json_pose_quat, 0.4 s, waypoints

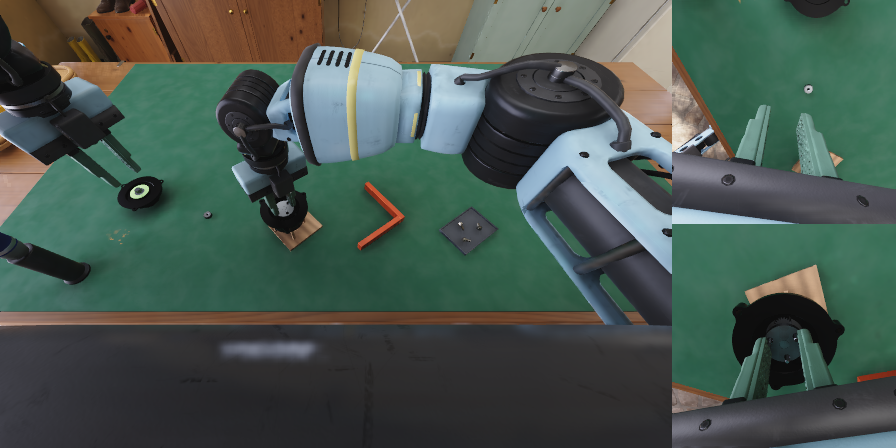R 481 109 91, -1 1 -100, 59 -81 -1, 28. L 471 354 196, 0 0 -100, 87 -50 0, 27. Head 0 59. Camera 197 0 489, 51 0 -86, 0 -100 0
{"right": {"position": [0.481, 0.109, 0.091], "rotation": [0.004, -0.951, -0.309, 0.001], "gripper": 0.028}, "left": {"position": [0.471, 0.354, 0.196], "rotation": [0.001, 0.866, 0.501, -0.001], "gripper": 0.027}, "head": [0.000, 1.034]}

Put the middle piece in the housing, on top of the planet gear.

{"right": {"position": [0.480, 0.109, 0.090], "rotation": [0.003, -0.951, -0.309, 0.002], "gripper": 0.000}}
